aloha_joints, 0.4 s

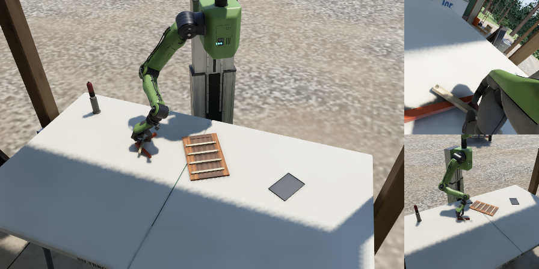R joints -20 37 105 -99 114, 270 -454 28, 0 -2 -100, -26 -97 2, 7, tips 18 31 106, 18 63 108, 6 43 74, -10 40 66. Torso joints 763. Base. Camera 1621 -391 1197, -75 14 -65, 19 98 -1
[-0.342, 0.642, 1.837, -1.723, 1.984, 0.08, 0.018, 0.031, 0.106, 0.018, 0.063, 0.108, 0.006, 0.043, 0.074, -0.010, 0.040, 0.066, 0.763, 0.000, 0.000, 0.000]

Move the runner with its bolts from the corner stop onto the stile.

[-0.337, 0.629, 1.803, -1.691, 1.982, 0.08, 0.017, 0.031, 0.106, 0.017, 0.063, 0.108, 0.006, 0.043, 0.074, -0.010, 0.040, 0.066, 0.763, 0.000, 0.000, 0.000]
